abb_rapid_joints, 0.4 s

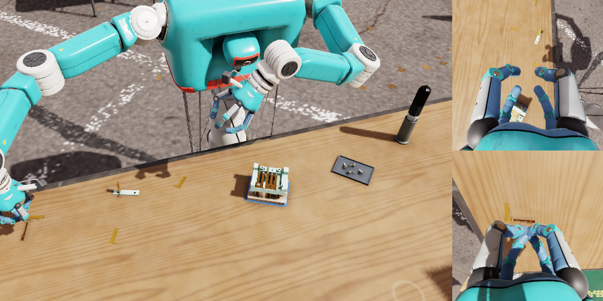R joints 45 80 -44 50 -90 87 -149, 430 -690 83, -1 3 -100, 63 -78 -3, 2, tips 0 -9 116, 4 0 118, 0 7 118, -5 0 117. L joints 82 15 -49 88 -97 70 -50, 424 -155 258, 0 -69 -73, -68 -54 51, 36, tips 0 25 123, 24 0 123, 0 -25 123, -25 0 123. Torso joints 379. Base. Camera 1122 -371 922, -66 21 -72, 30 95 1
T_ROB_R: MoveAbsJ [45.5,80.0,-43.5,50.3,-89.5,86.5,-149.4], vmax, fine, tool0;
T_ROB_R: g_MoveTo 2.0;
T_ROB_R: Set_thumb [0.0,-8.7,116.4];
T_ROB_R: Set_index [4.5,0.0,117.5];
T_ROB_R: Set_middle [0.0,6.7,118.5];
T_ROB_R: Set_ring [-4.8,0.0,117.3];
T_ROB_L: MoveAbsJ [82.4,15.1,-48.7,87.6,-97.3,70.3,-49.6], vmax, fine, tool0;
T_ROB_L: g_MoveTo 36.1;
T_ROB_L: Set_thumb [0.0,24.6,122.9];
T_ROB_L: Set_index [24.4,0.0,123.3];
T_ROB_L: Set_middle [0.0,-24.9,123.1];
T_ROB_L: Set_ring [-24.7,0.0,122.8];
Set_torso [379.3];
Set_base [0.0,0.0,0.0];

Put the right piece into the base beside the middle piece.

T_ROB_R: MoveAbsJ [50.0,74.5,-46.5,35.5,-95.3,83.5,-153.1], vmax, fine, tool0;
T_ROB_R: g_MoveTo 0.0;
T_ROB_R: Set_thumb [0.0,-7.8,116.6];
T_ROB_R: Set_index [-3.3,0.0,112.9];
T_ROB_R: Set_middle [0.0,-4.1,112.8];
T_ROB_R: Set_ring [3.1,0.0,112.7];
T_ROB_L: g_MoveTo 36.6;
T_ROB_L: Set_thumb [0.0,25.2,122.9];
T_ROB_L: Set_index [24.5,0.0,123.3];
T_ROB_L: Set_middle [0.0,-24.6,123.0];
T_ROB_L: Set_ring [-24.8,0.0,122.8];
